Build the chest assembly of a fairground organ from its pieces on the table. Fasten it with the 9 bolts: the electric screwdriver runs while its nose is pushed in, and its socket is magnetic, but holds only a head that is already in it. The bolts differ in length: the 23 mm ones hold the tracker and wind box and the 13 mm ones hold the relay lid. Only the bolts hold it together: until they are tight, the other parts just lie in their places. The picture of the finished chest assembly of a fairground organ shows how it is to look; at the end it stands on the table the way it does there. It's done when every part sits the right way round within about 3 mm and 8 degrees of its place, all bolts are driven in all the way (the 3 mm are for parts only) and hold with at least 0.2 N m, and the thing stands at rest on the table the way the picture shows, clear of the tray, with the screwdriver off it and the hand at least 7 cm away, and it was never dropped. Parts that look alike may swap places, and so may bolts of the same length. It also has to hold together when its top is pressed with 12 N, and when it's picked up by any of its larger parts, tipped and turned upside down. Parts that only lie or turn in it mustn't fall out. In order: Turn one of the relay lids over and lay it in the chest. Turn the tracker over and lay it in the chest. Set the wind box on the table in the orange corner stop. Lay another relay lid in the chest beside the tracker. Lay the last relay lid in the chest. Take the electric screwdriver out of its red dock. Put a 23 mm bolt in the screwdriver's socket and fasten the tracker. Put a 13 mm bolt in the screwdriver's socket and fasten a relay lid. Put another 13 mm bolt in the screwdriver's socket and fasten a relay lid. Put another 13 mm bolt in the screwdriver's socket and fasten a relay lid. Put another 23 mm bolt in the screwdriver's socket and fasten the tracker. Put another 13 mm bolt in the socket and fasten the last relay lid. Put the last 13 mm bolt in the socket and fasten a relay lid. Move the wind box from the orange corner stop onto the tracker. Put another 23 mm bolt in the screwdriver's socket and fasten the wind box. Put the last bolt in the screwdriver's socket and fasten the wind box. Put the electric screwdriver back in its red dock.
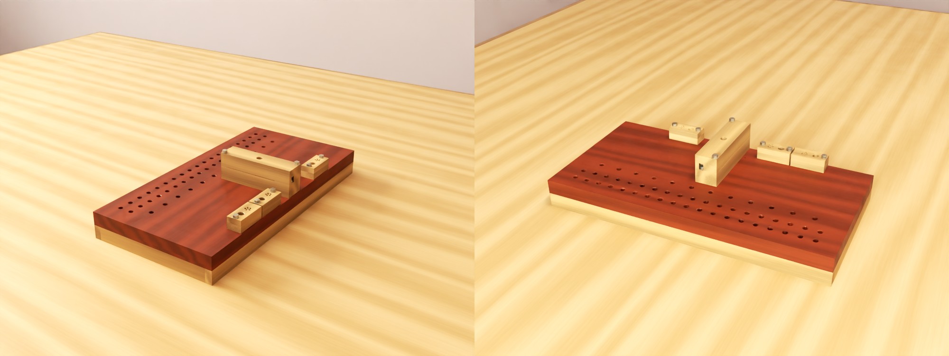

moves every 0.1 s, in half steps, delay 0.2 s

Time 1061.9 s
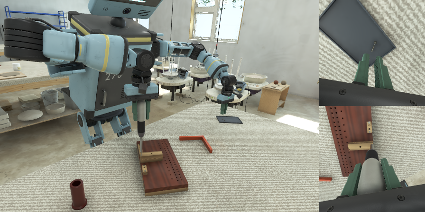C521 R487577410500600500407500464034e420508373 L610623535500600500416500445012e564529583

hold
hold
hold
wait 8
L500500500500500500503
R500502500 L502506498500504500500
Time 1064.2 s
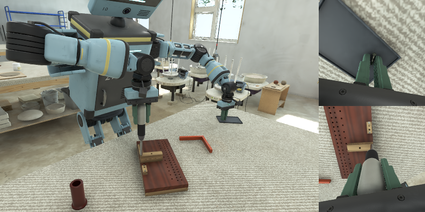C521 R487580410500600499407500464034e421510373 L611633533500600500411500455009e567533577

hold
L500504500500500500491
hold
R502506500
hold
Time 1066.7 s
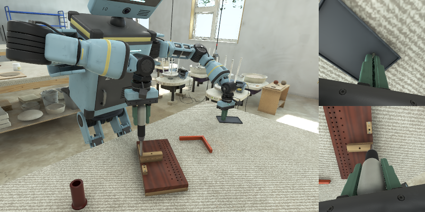C521 R487581410500600500407500464034e421509373 L611633533500600500411500455002e567533577

R500508500
hold
hold
hold
hold
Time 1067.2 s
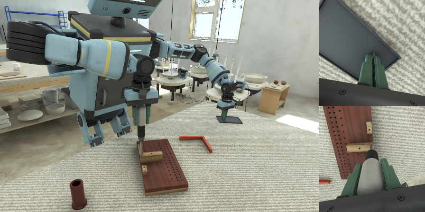C521 R487581410500600500407500464034e421510373 L611633533500600500411500455002e567532577

hold
hold
R500508500
hold
hold
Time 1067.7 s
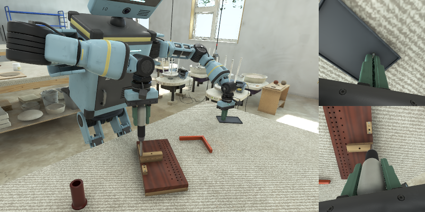C521 R487581410500600500407500464034e421510373 L611633533500600500411500455002e567533577

hold
hold
hold
R500508500
hold
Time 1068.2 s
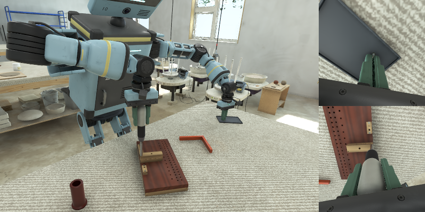C521 R487582410500600500407500464034e421510373 L611633533500600500411500455002e567533577

hold
hold
hold
R500506502
hold
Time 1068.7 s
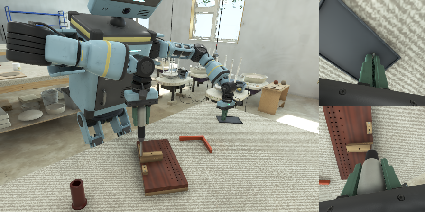C521 R487582410500600500407500464034e421510373 L611633533500600500411500455002e567532577

hold
R500506500
hold
hold
hold
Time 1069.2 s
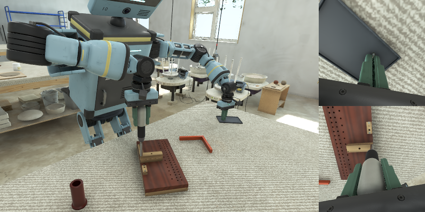C521 R487582410500600499407500464034e421510373 L611633533500600500411500455002e567532577

hold
hold
hold
hold
hold
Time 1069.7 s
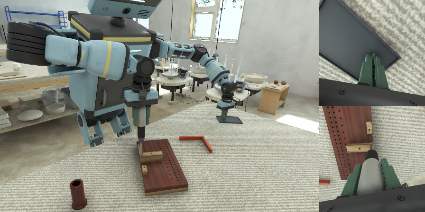C521 R487582410500600500407500464034e421510373 L611633533500600500411500455002e567532577

hold
R500506500
hold
hold
hold
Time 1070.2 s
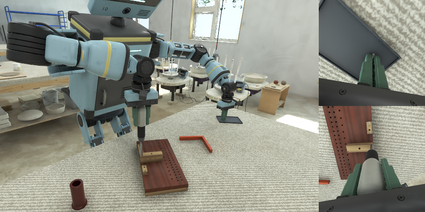C521 R487582410500600500407500463034e421510373 L611633533500600500411500455002e567532577

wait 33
R495504497503500495500 L498498500
R487502494506500489500 L498490498
R476502490508502480500 L493474493498502500500
R467502488511500471500 L485458487494504503500
R464506485512500469500 L471448475491510508500
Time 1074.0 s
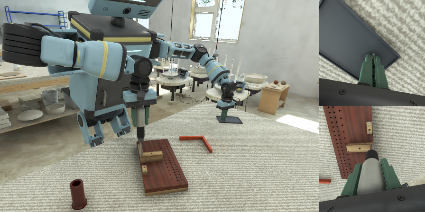C521 R485582409506600502407506464034e412512371 L611631533500600500411500455002e566532578

R464508485510500469500 L455444460487516515500
R469510486511500471500 L439446447481520518500
R473508487509502474500 L429452439477522519500
R482504491506502480500 L422460434475524519500
R491498496504500487500 L419468430471526520500
